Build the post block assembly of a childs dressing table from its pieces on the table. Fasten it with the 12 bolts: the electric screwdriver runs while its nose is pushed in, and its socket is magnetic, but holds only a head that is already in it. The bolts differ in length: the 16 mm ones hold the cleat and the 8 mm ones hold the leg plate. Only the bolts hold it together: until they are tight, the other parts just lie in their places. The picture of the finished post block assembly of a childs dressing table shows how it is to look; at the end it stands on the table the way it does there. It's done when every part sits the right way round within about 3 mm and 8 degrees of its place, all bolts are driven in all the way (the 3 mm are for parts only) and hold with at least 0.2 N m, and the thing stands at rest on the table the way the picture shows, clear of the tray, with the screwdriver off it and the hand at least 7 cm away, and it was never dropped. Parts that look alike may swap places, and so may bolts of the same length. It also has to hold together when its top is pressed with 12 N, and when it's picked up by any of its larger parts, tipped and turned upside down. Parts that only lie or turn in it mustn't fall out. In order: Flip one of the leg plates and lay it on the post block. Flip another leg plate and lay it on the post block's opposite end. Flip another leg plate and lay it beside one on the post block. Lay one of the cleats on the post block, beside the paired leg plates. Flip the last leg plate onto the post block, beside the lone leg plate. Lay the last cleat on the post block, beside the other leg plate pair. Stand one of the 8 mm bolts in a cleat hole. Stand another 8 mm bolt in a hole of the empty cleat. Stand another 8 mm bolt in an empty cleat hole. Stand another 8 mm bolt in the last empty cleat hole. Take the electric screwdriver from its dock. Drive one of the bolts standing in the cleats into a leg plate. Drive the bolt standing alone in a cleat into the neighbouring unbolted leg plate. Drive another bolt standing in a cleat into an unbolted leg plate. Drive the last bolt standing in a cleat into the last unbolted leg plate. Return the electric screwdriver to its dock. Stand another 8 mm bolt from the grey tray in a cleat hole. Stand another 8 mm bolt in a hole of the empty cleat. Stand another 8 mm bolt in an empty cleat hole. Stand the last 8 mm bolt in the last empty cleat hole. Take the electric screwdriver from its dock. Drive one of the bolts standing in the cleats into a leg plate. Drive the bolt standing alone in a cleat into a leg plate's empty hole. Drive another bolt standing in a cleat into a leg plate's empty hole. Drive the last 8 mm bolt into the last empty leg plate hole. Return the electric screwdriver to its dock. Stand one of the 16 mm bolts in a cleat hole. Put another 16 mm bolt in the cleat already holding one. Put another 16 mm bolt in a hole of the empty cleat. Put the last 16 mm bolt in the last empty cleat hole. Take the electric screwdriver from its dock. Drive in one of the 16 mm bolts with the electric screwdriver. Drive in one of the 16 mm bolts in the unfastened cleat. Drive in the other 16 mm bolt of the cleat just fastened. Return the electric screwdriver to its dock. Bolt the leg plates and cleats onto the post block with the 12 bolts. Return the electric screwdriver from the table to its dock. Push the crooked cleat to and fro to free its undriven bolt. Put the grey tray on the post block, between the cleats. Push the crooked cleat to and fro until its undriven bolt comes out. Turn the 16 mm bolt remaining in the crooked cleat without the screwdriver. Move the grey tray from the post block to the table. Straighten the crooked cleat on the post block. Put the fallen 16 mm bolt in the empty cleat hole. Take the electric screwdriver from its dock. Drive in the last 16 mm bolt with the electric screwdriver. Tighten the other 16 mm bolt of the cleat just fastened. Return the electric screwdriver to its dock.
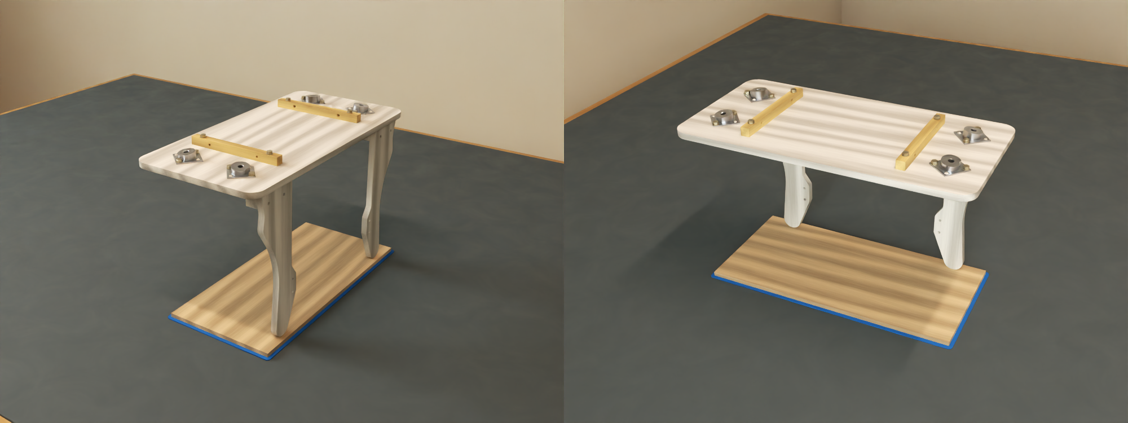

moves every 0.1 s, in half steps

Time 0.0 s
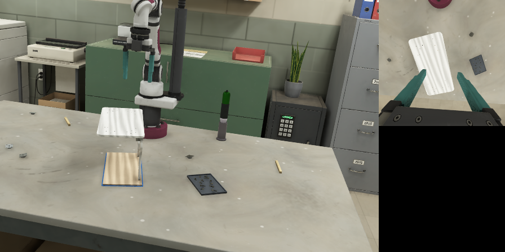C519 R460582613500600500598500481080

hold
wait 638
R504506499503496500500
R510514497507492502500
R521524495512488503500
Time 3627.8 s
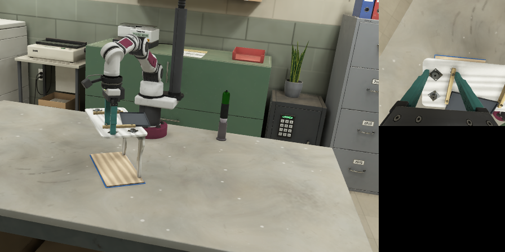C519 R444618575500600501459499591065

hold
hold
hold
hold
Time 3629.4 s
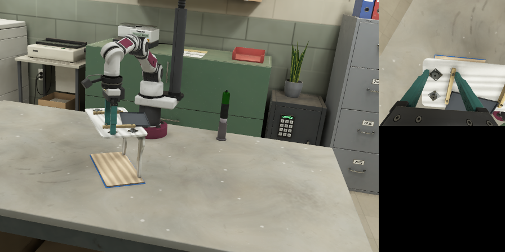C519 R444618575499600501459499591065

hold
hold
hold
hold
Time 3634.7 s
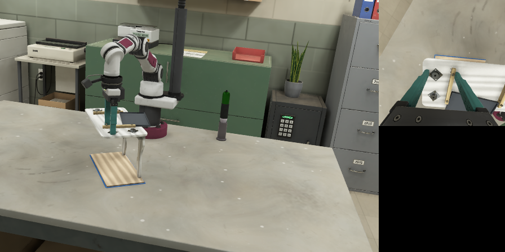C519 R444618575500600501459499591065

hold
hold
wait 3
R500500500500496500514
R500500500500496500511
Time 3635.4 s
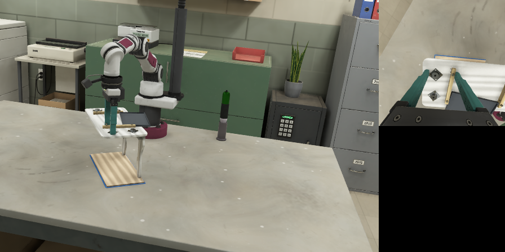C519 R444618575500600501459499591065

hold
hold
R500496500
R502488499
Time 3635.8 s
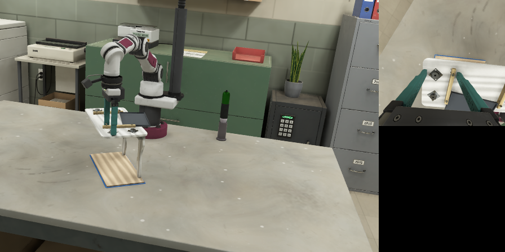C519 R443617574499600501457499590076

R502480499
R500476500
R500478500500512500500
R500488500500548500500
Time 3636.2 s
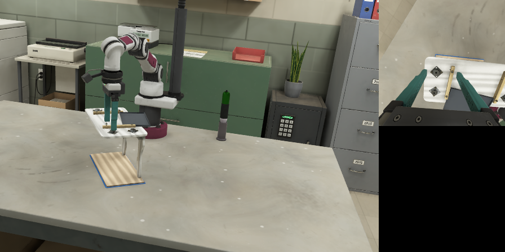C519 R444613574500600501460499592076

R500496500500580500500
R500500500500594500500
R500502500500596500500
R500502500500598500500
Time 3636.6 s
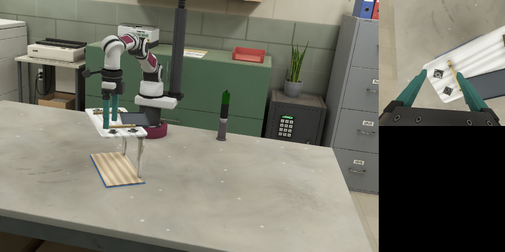C519 R444612574500600500522500598076

R500500500502598499500
R500500500502598499500
R498500501500596500500
R500500500500596500500
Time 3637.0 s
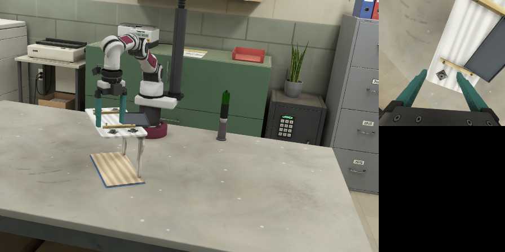C519 R443613574500600501575499566076

R506500511500586500500
R519500538501550502500
R533500565
R541500579502502499500
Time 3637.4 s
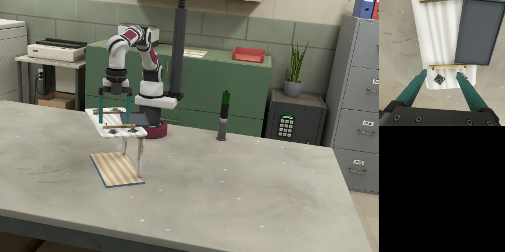C519 R447613582499600500597501524076

R541500582
R539498583
R539498583
R538498581
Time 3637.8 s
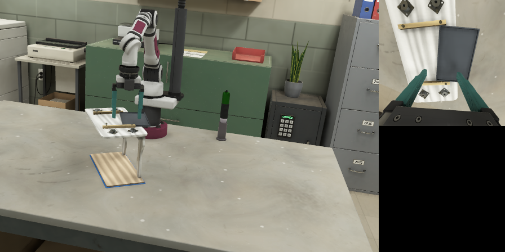C519 R455613599500600499597500523076

R535500571
R521500542
hold
hold
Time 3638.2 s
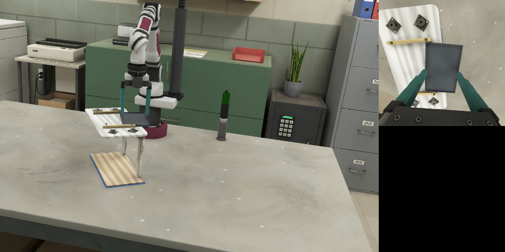C519 R459613608500600500597500524076

R500500500502500499484
R500500500500500500500
hold
hold
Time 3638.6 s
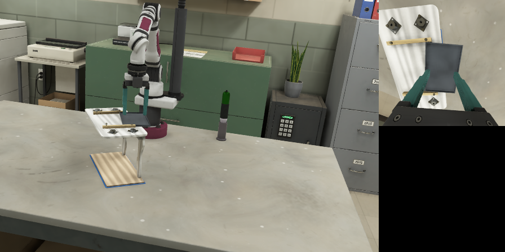C519 R459613608500600500597500524060

R500502500
R500510500
R500518500
R501518502
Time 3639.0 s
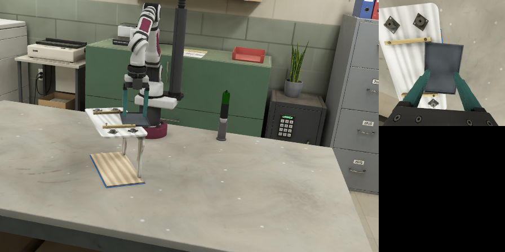C519 R459614608500600500597500524060

R500512500
R500510500
R500508500
hold
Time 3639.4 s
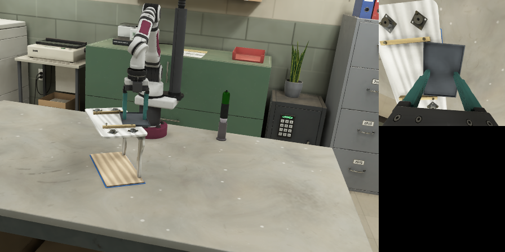C519 R459617608500600500597500524060

hold
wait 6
R498500501
hold
R500500503500500500520
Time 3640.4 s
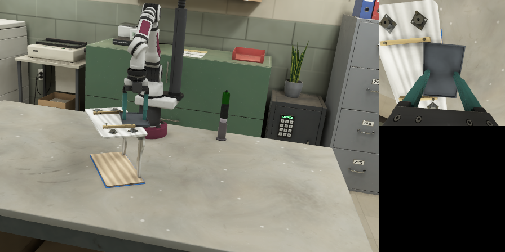C519 R459617609500600500597500524060

R500500503
hold
hold
hold
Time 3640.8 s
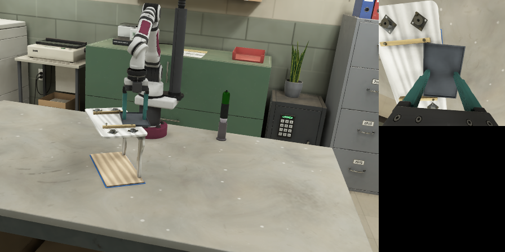C519 R459617609500600500597500524060

hold
hold
hold
hold
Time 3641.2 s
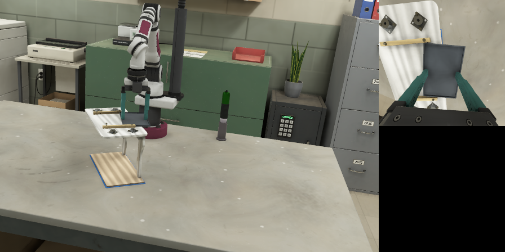C519 R459617609500600500597500524070

hold
hold
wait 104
R503500500500498500500
hold
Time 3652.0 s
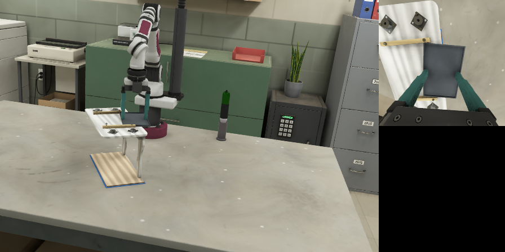C519 R459617609500600500597500524070

R504500502500494500500
R505498504500492500500
R502498503500492500500
R501498504500492500500
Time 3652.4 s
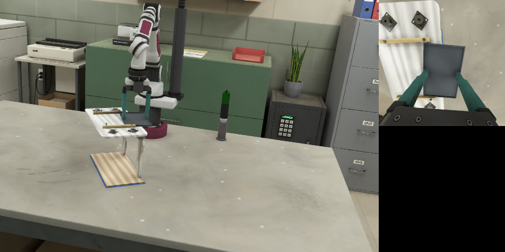C519 R460617609500600500596500528070

R500500503500488500500
R500500503500488500500
R498500504500488500500
R498500504500488500500
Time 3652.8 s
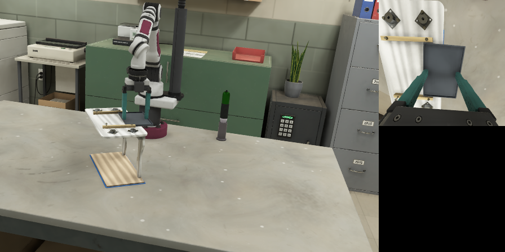C519 R460617610500600500594500535070

R498500504502486499500
R498500504502486499500
R497500502500486500500
R497500502502488499500
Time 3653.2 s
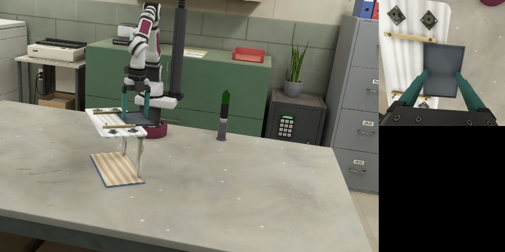C519 R459617611500600500590500543070

hold
R497500500
hold
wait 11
R496500498
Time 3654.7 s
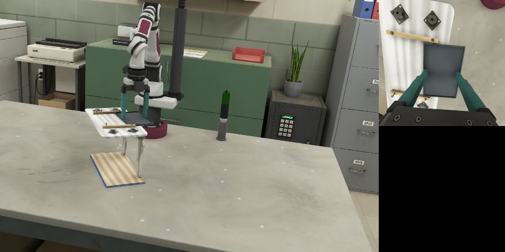C519 R459617611500600500588500547070

hold
hold
R500500500500500500500
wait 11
R497500500
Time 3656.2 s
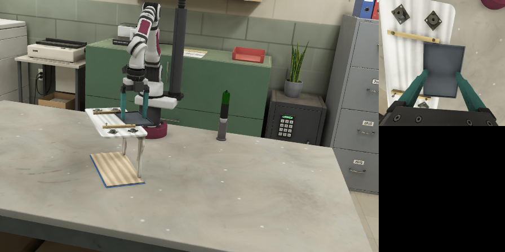C519 R458617610500600500588500547070

R496500498
R496500498
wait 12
R497500500
R496500498
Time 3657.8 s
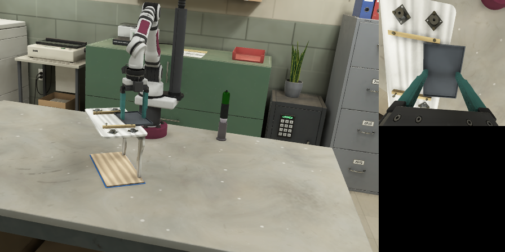C519 R458617610500600500588500547070

hold
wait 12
R497500500
R496500498
hold
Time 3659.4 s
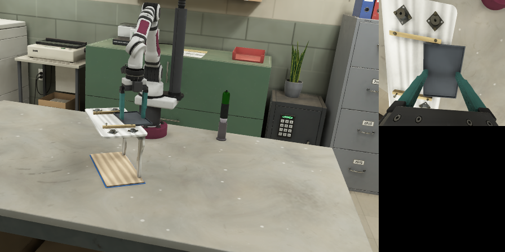C519 R457617610500600500588500547070

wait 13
R497500500
R496500498
hold
hold
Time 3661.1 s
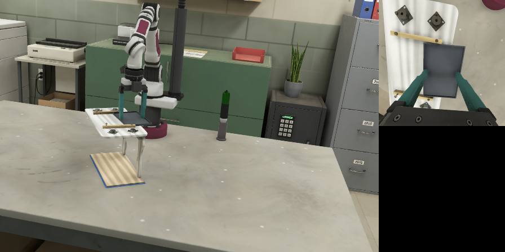C519 R457617610500600500588500547070

hold
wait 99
R500500500
R503500500
R506500501
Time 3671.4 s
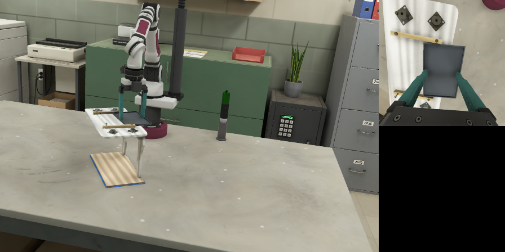C519 R457617610500600500588500547070

R507500502
R507500502
R504500502500498500500
hold
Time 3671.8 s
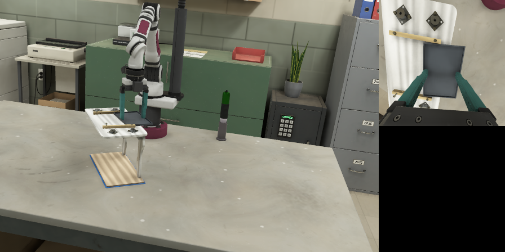C519 R458617610500600500588500548070

hold
hold
hold
hold
hold
hold
hold
hold
hold
hold
R500500500500498500500
R497500500500496500500
hold
hold
R500500500500498500500
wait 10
R497500500500496500500
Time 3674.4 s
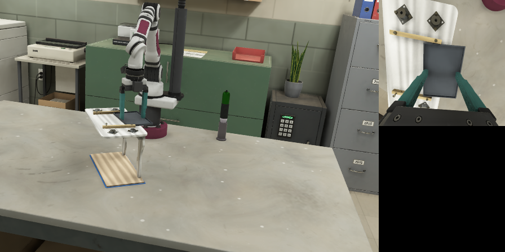C519 R457617610500600500587500549070

R497500500500494500500
hold
R497500500
hold
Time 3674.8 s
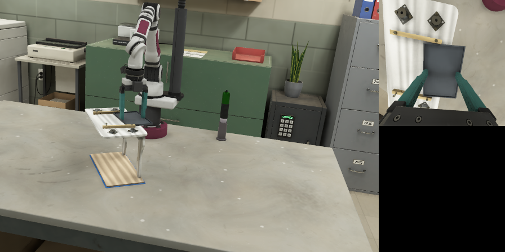C519 R457617610500600500587500549070

hold
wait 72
R499500498500498500500
R500500500500500500500
hold
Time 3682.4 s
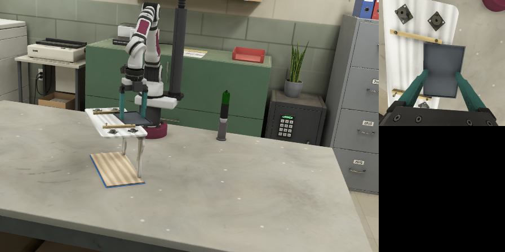C519 R457617610500600500587500549070

hold
hold
hold
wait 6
R499500498500500500490
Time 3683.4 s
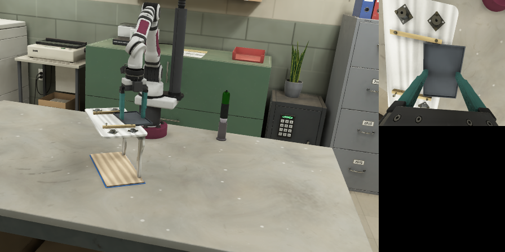C519 R457617610500600500587500549070

hold
hold
hold
R501494502
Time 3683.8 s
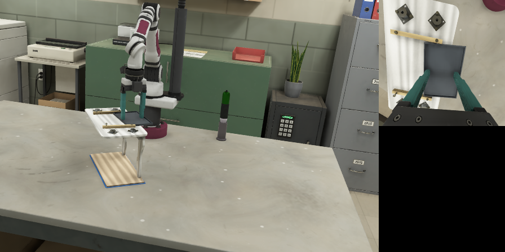C519 R457617610500600500587500549060

R500486500
R502480499
R502480499
R500484500500522500500
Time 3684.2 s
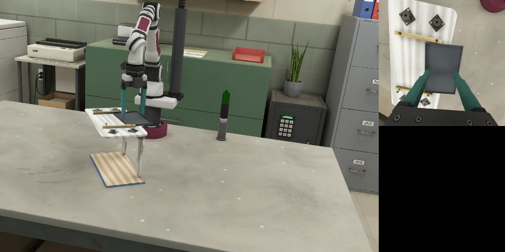C519 R457613610500600500588500548060

R500492500500560500500
R482498506501568502500
R450500513501538504500
R427500519499512506500
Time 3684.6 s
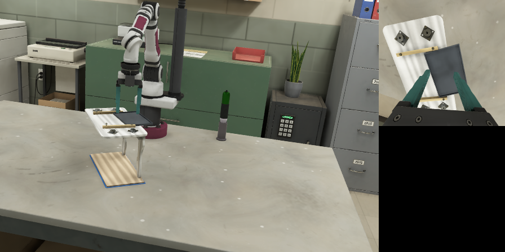C519 R451613612498600500599502515060

R422498523499502508500
R421498524499498508500
R419500522499498508500
R436500518500498507519
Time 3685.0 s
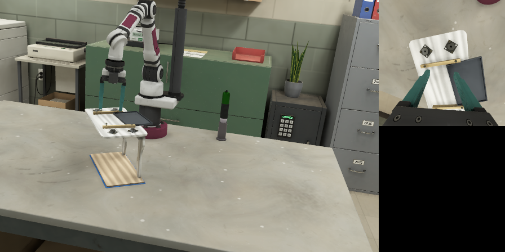C519 R436613616494600499599506514060

R467500509
hold
hold
hold
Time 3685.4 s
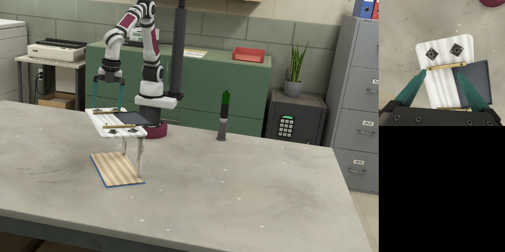C519 R432612617493600499599507515079

hold
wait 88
R500502500
R500508500500502500500
R500514500
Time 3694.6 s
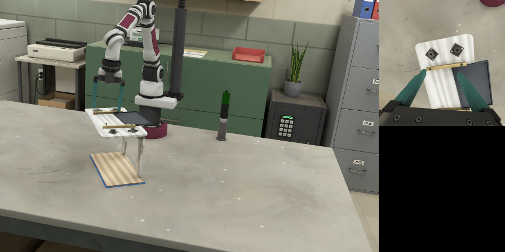C519 R432613617492600499599508515079

R500514500
R500510500
R500508500
R500506500
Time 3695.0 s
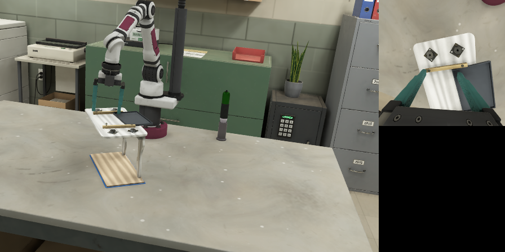C519 R432615617492600500599508514079

hold
hold
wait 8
R500502500
hold
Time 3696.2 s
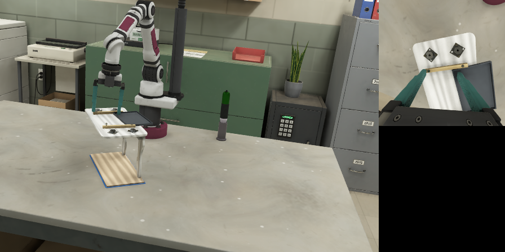C519 R432616617492600499599508514079

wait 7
R500500500500500500492
hold
R497500500500500500478
hold
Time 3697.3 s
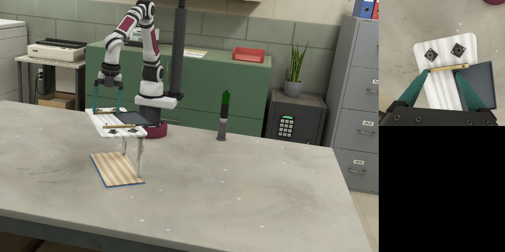C519 R432616617492600500599508515071

R499500498
hold
hold
hold
hold
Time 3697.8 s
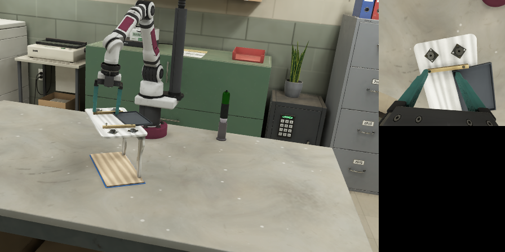C519 R432616617492600500598507516070

hold
hold
hold
hold
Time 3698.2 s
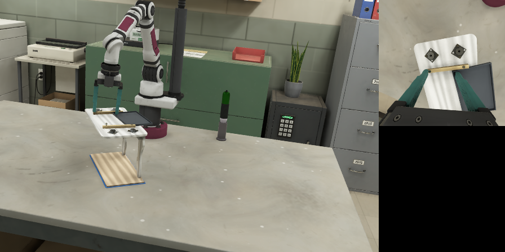C519 R432616617492600500598507516069

hold
hold
hold
hold
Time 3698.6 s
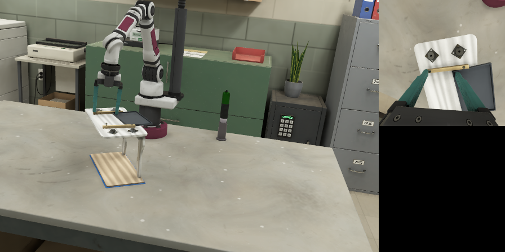C519 R432616617492600500598507516069

hold
hold
hold
hold
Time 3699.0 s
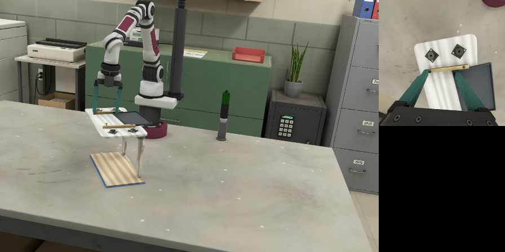C519 R432616617492600500598507516069

hold
hold
hold
hold
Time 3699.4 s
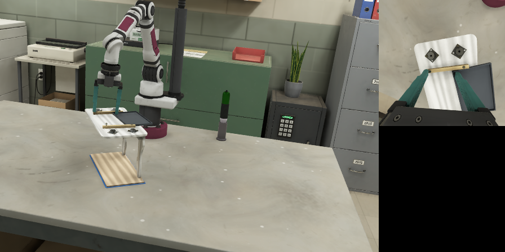C519 R432616617492600500598507516069

hold
hold
hold
hold
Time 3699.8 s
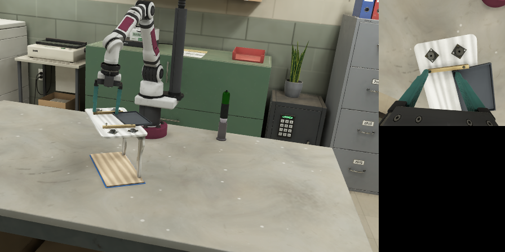C519 R431616617492600500598507516069

hold
hold
hold
hold
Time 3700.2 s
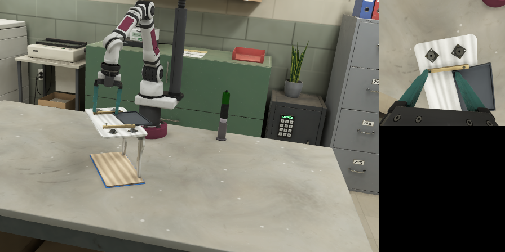C519 R431616617492600500598508516069

hold
hold
hold
hold
